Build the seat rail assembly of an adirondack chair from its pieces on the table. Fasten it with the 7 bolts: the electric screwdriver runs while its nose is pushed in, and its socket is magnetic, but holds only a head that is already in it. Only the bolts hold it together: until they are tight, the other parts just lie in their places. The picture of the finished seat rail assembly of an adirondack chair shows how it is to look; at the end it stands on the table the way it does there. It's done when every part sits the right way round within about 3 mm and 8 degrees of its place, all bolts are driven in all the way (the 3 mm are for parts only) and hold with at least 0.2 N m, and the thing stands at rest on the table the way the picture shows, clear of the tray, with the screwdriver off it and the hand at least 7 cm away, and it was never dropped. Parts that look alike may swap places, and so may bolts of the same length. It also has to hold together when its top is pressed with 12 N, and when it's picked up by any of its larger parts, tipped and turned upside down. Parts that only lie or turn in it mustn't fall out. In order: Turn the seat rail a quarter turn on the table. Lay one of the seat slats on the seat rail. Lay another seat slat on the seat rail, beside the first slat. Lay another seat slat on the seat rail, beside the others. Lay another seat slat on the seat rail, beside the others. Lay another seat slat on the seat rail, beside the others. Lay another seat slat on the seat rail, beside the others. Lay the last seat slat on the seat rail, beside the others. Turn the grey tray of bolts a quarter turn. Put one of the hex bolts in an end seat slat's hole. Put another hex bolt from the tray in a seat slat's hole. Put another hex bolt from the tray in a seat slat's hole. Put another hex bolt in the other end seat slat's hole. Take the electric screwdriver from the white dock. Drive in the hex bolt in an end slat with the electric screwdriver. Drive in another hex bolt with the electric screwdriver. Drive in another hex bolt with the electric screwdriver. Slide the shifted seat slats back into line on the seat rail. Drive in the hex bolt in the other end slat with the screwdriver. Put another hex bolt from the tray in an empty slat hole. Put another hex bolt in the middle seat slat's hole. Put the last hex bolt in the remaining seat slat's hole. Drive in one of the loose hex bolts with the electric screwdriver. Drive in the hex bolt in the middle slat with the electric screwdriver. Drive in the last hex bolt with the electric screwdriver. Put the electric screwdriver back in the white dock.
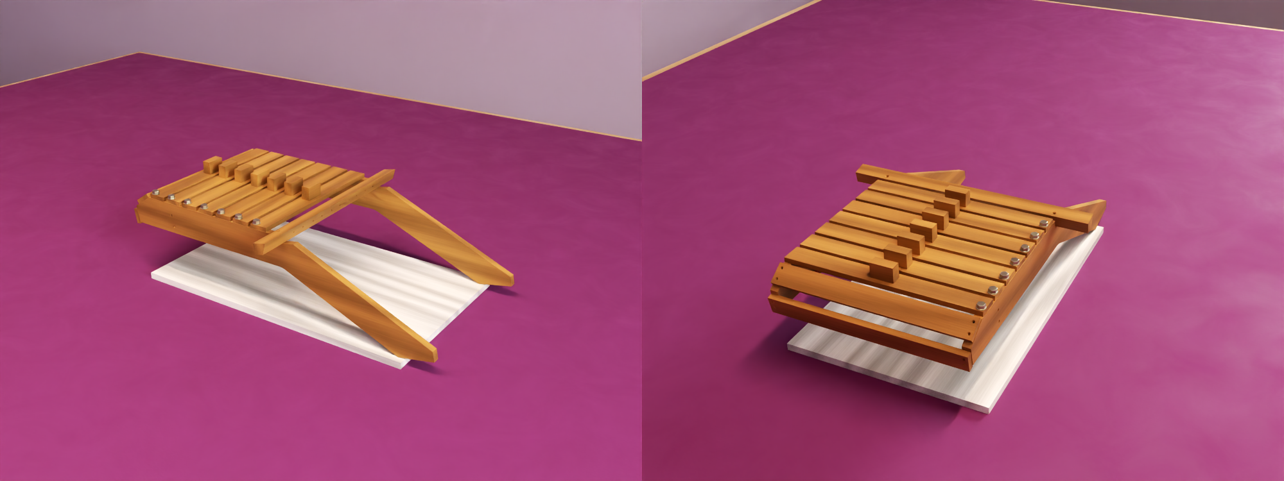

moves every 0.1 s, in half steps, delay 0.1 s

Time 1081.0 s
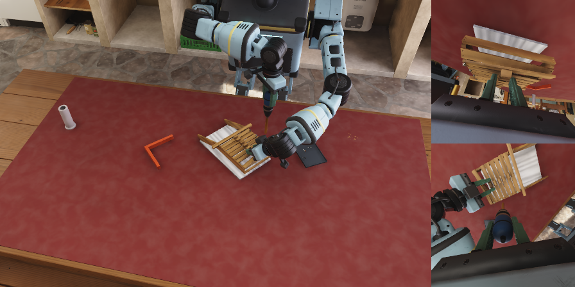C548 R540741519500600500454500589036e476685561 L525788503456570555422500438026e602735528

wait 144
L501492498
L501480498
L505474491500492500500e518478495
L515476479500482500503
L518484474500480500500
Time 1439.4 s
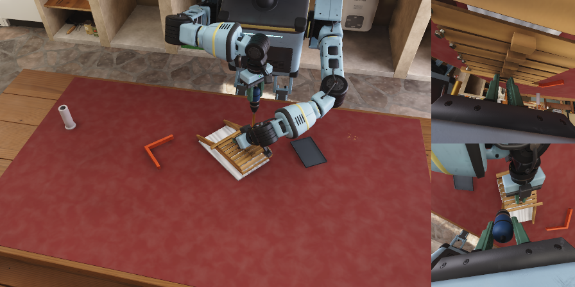C548 R528742526500600500420500440036e460690562 L511788517456570556421499439016e599737528

L500502500
L502502501
hold
L502504501
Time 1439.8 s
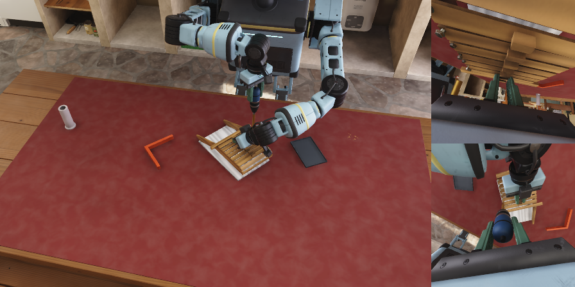C548 R528742526500600500420500440036e460690562 L511788518456571556421500439016e599737528

L502506501
L502508501
L504512501
L504516501
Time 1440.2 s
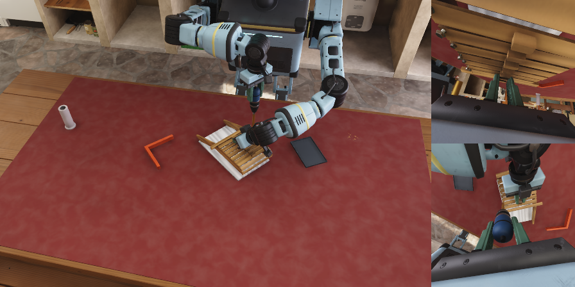C548 R528742526500600500420500440036e460690562 L511788518456570556421500439016e599737528

L506516500
hold
hold
hold
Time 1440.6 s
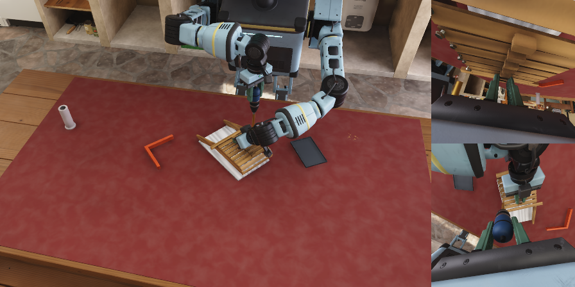C548 R528742526500600500420500440036e460690562 L511788518455570556421499439016e600738528

hold
hold
hold
hold
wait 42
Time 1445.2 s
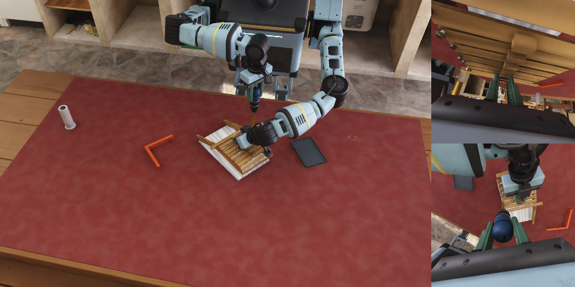C548 R528742526500600500420500440036e460690562 L511788517455570556421499438016e600738528

hold
hold
hold
hold
hold
hold
hold
hold
L504516501
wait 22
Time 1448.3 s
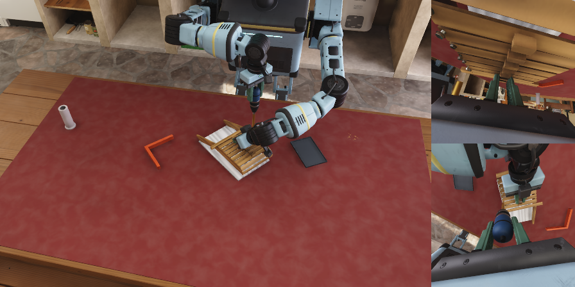C548 R528742526500600500420500440036e460690562 L511788518456570556421499438016e600738528

hold
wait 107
L502512501
L502506501
L500502500
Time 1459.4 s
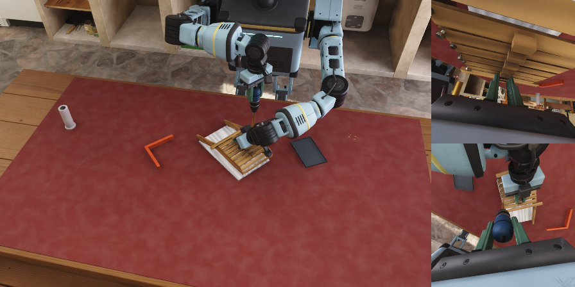C548 R528742526500600500420500440036e460690562 L511788518456570556421499439016e600737528

hold
hold
hold
L500504500
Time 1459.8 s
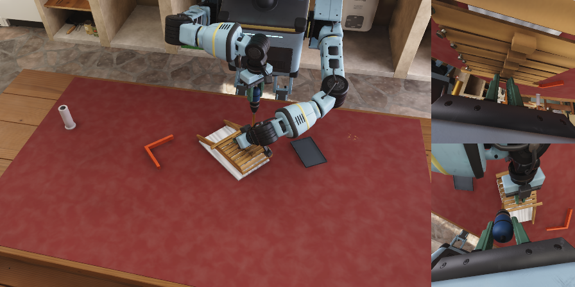C548 R528742526500600500420500440036e460690562 L511788518456571556421500439016e600737528

L500506500
L500510500
L502514501
hold
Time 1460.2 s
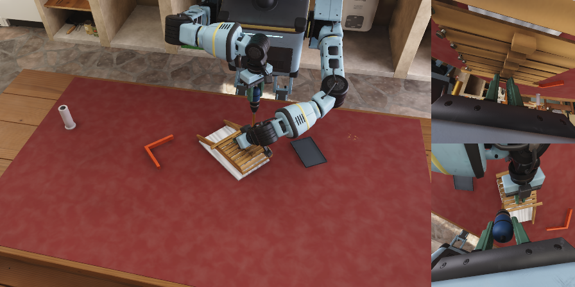C548 R528742526500600500420500440036e460690562 L511788517456570556421500439016e600737528

L502516501
hold
hold
hold
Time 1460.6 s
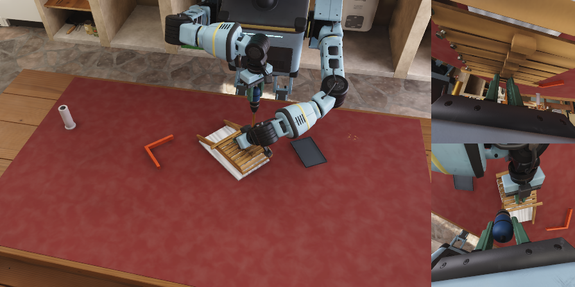C548 R528742526500600500420500440036e460690562 L511788517456570556421499439016e600738528

hold
hold
hold
hold
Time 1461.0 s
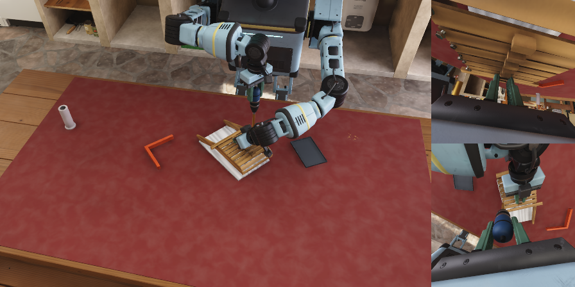C548 R528742526500600500420500440036e460690562 L511788517456570556421499439016e600738528

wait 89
R498504499
R496512501
R493516502
R493512502
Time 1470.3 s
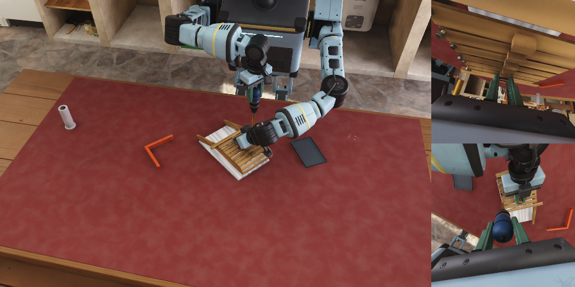C548 R528743527500600500420500440036e459691562 L511788517456570556421499439016e600738528

R496506501
R498502499
hold
hold
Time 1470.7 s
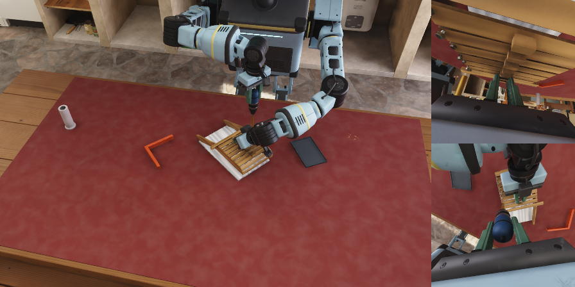C548 R527745527500600500420500440036e458692562 L511788517456570556421499439016e600738528

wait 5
R499504497
R499510497
R499512497
R499510496
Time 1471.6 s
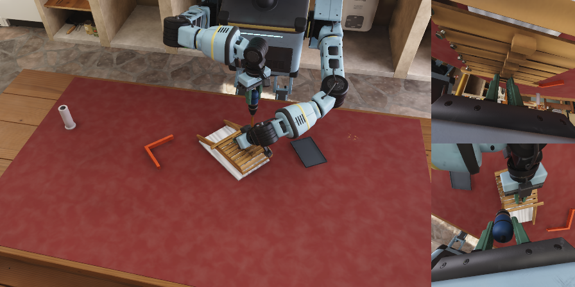C548 R527746527500600500420500440036e458692561 L511788517456570556421499439016e600738528

R499508496
R501506498
R503504499
R503504499
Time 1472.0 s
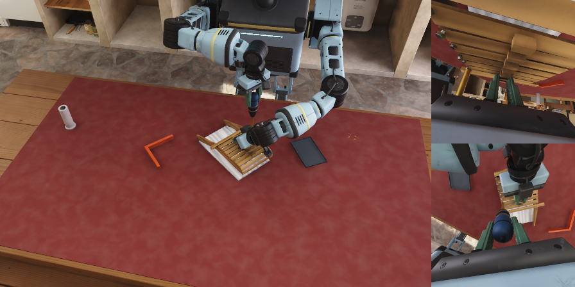C548 R527748526500600500420500440036e458693561 L511788517456570556421499439016e600738528

R503504499
R503504499
R503508499
R500514500
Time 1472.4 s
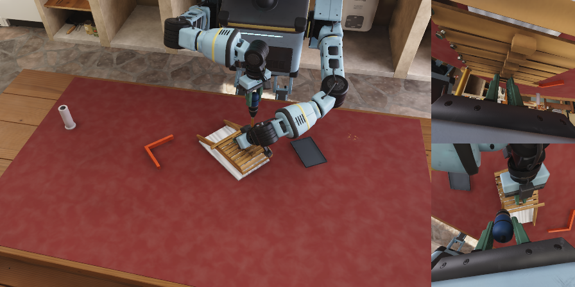C548 R527748527499600500420499440036e459693561 L511788517456570556421499439016e600738528

R500514500
R501510498
R501510496
R501510496
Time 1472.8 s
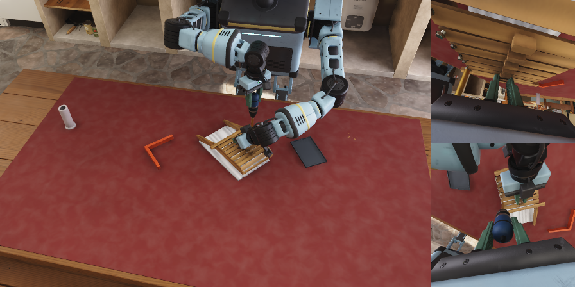C548 R527749527499600501420499440036e459694561 L512788518456570556421499439016e600738528

R499512496
R500510500
R500510500
hold
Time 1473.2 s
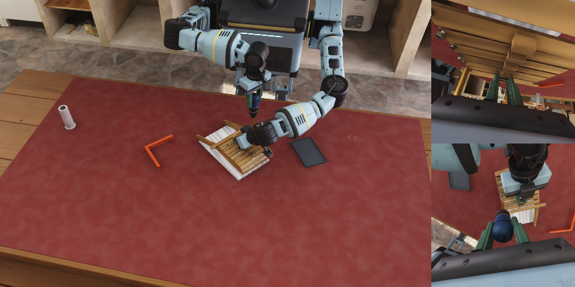C548 R527749527499600500420500440036e458694561 L512788517456570556421499439016e600738528

R499510497
hold
R499512497
hold
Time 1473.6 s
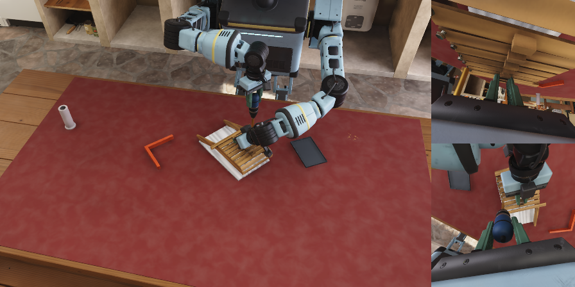C548 R527749527500600500420500440036e458694561 L512788518456570556421499439016e600738528

hold
hold
hold
hold
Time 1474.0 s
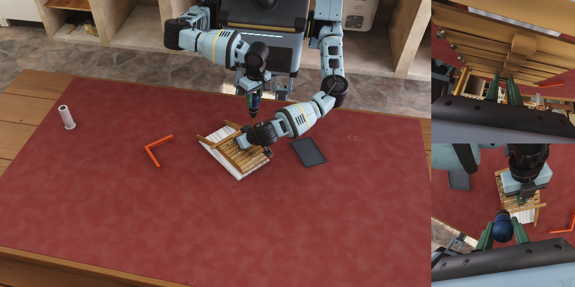C548 R527750527500600500420500440036e458694561 L512788518456570556421499439016e600738528

hold
hold
hold
hold
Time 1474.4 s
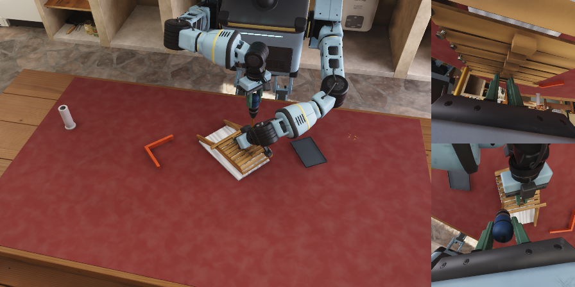C548 R527750527500600500420500440036e458694561 L512788518456570556421499439016e600738528

hold
hold
hold
hold
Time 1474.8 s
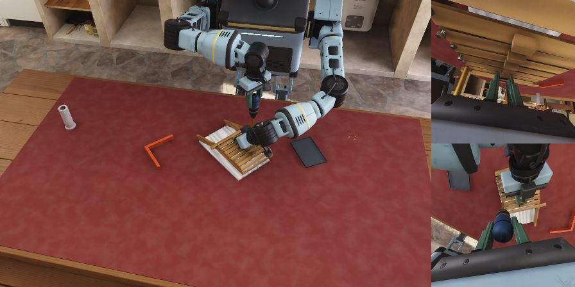C548 R527750527500600500420500440036e458694561 L512788518456570556421499439016e600738528

hold
hold
hold
hold
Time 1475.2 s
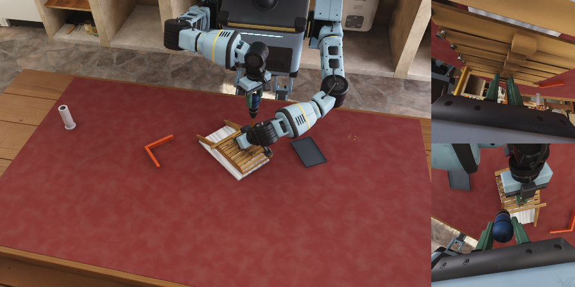C548 R527750527500600500420500440036e458694561 L512788518456570556421499439016e600738528

hold
hold
hold
hold
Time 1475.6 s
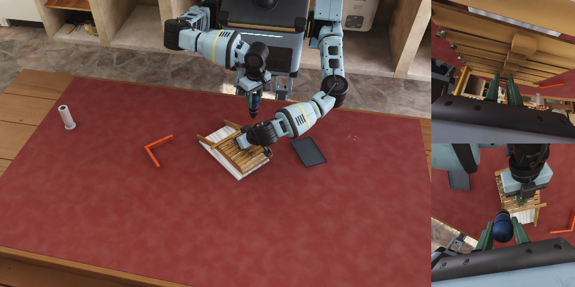C548 R527750527500600500420500440036e458694561 L512788518456570556421499439016e600738528

hold
R499510497
R499512497
R499514497e497500501
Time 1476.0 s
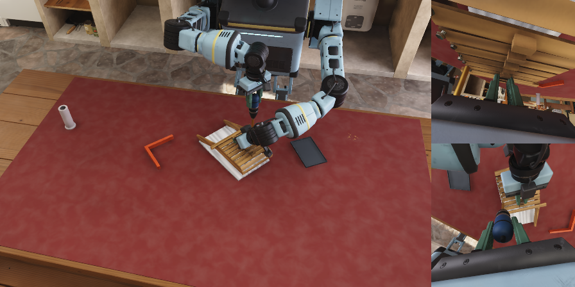C548 R527750527500600500420500440036e458695561 L512788518456570556421499439016e600738528

hold
hold
hold
hold
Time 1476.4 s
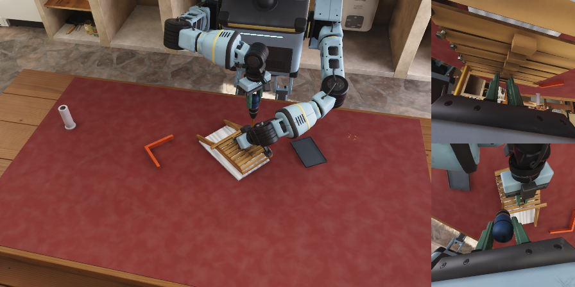C548 R527751527500600500420500439036e458694561 L512788518456570556421499439016e600738528

hold
hold
hold
hold
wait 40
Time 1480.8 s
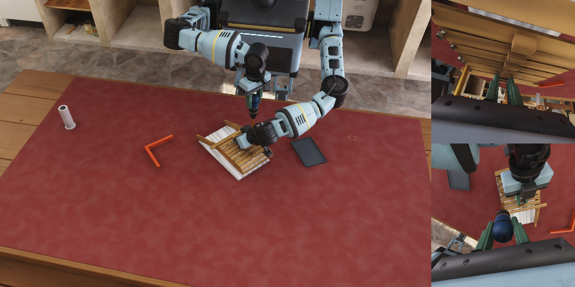C548 R527751527500600500420500440036e458694561 L512788518456570556421499439016e600738528

hold
hold
hold
hold
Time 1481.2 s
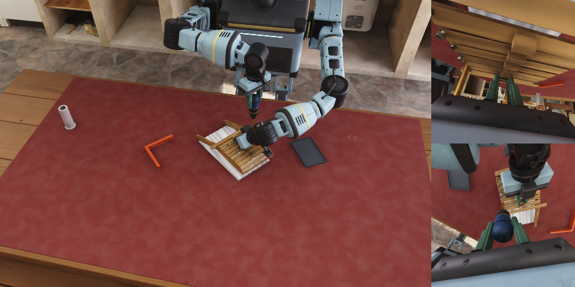C548 R527751527500600500420500440036e458694561 L512788518456570556421499439016e600738528

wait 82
R500504500
R500498500
R500494500
R500490500
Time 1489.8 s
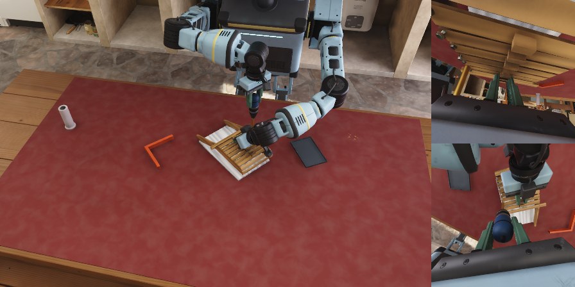C548 R528750527500600500420499440036e458694561 L512788518456570556421499439016e600738528

R500478500
R502466501 L502512501
R501468498 L500506500
R499474497 L498500499499500497515
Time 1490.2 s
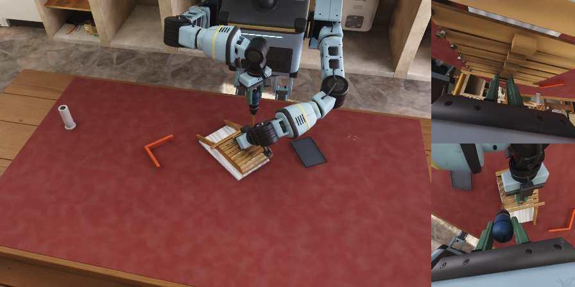C548 R528745527500600500420500440036e459692561 L512788518456570556421500439016e600738528

R498484499 L497498501499500497513
L497498501500500500500
hold
R503498497 L502498501
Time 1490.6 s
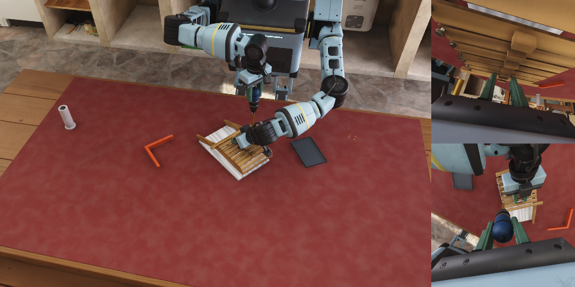C548 R527742527500600500420500440036e459690562 L511788518456571556421500439029e600737528

R510498486 L503486499
R518498474 L508476494
R525500466 L519476481
R528498463 L527484467
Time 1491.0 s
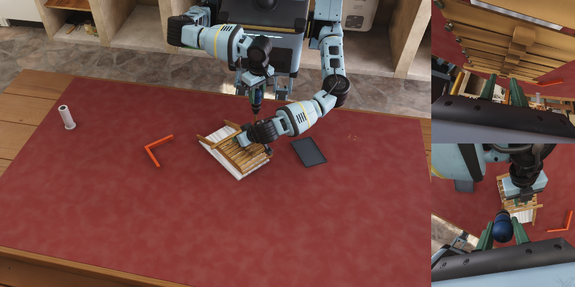C548 R530742523500600500420500440036e462691561 L512784517456571556421500439029e601736528

R522498469 L525498466
R515500479 L518508474
R507500490 L508508488
hold
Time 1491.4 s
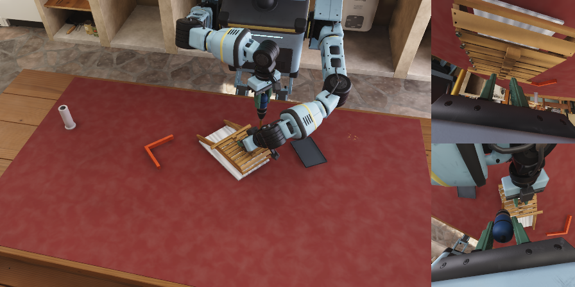C548 R534742517500600500420500440036e469692559 L517784510456570556421500439029e601735528

hold
hold
L500500500
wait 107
L502506501
L502514501
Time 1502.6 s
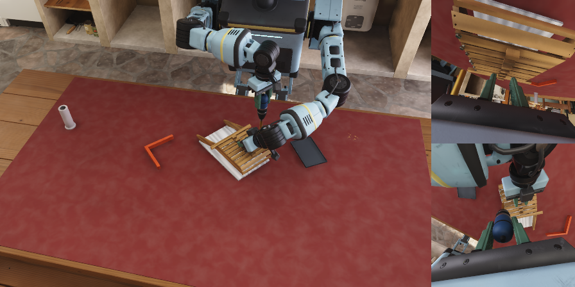C548 R535742517500600500420500440036e470692559 L517784510456570556421500439029e601735528

L503518499
L502516501
L502510501
L500504500
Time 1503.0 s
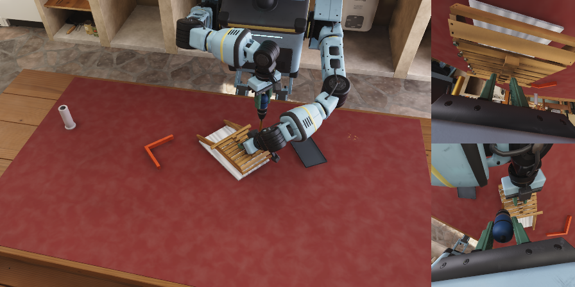C548 R535742517500600500420500440036e470692559 L518787510456570556421500439029e601737528

hold
hold
L500500500500500500480
hold
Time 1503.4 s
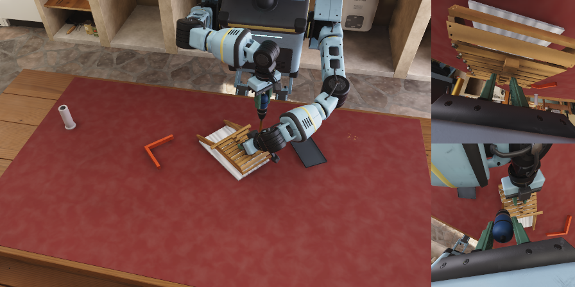C548 R534742517500600500420500440036e470692559 L518787510456570556421500439029e601737528

hold
hold
hold
hold
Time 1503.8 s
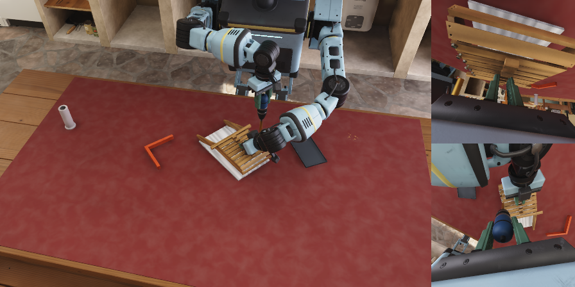C548 R535742517500600500420500440036e470692559 L518787510456570556421500439016e600737528

hold
hold
L500502500
hold
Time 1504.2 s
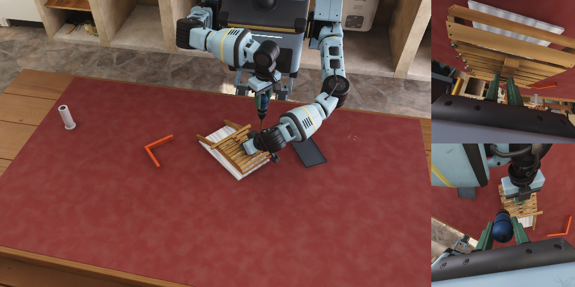C548 R535742517500600500420500440036e470692559 L518787510456570556421500439016e600737528

hold
L500506500
L500508500e496494501
L503512499
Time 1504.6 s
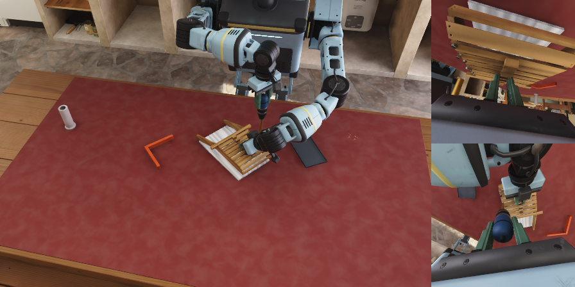C548 R535742517500600500420500440036e470692559 L518787510456570556421500439016e600737528

L503514499
L503516499499500497500
hold
hold
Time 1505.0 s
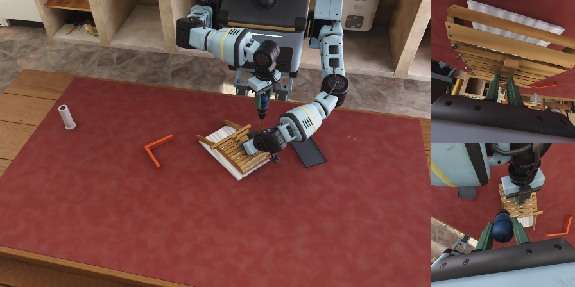C548 R535742518500600500420500440036e470692559 L518787510456570556421500439016e600736528

hold
hold
hold
hold
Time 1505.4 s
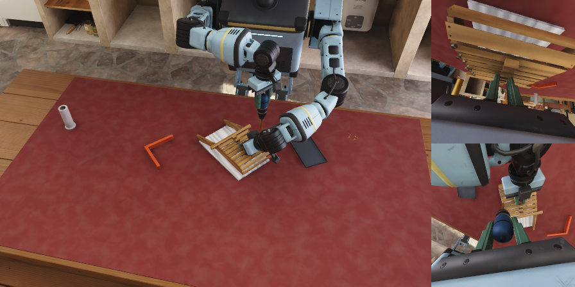C548 R535742518500600500420500440036e470692559 L518787510456570556421500439016e600736528

hold
hold
hold
hold
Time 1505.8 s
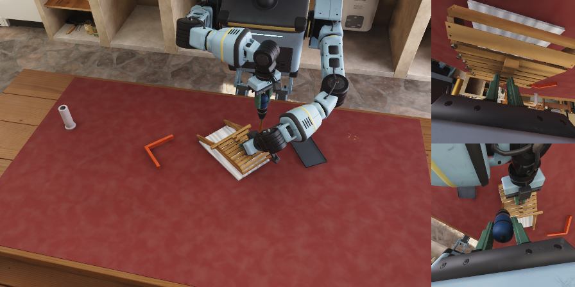C548 R535742518500600500420500440036e470692559 L518787510456570556421500439016e600736528

hold
hold
hold
hold
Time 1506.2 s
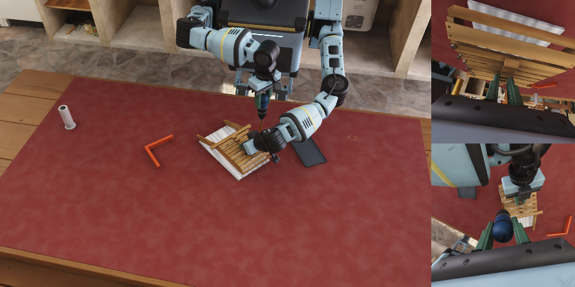C548 R535742518500600500420500440036e470692559 L518787510456570556421500439016e600736528

hold
hold
hold
hold
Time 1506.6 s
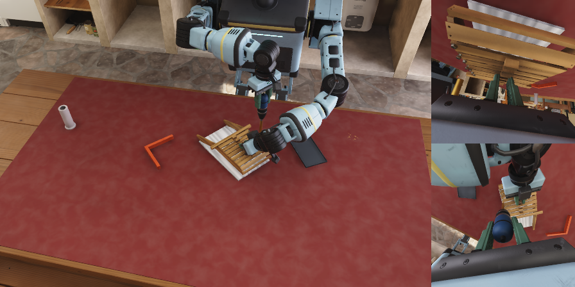C548 R535742518500600500420500440036e470692559 L518787510456570556421500439016e600736528

hold
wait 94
R498502499
R495508503
R494516506
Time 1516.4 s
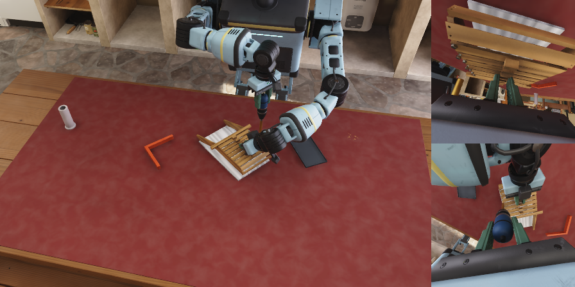C548 R534743518500600500420500440036e469692559 L518787510456570556421500439016e600736528

R494518505
R497518501
R500516500
R500512500
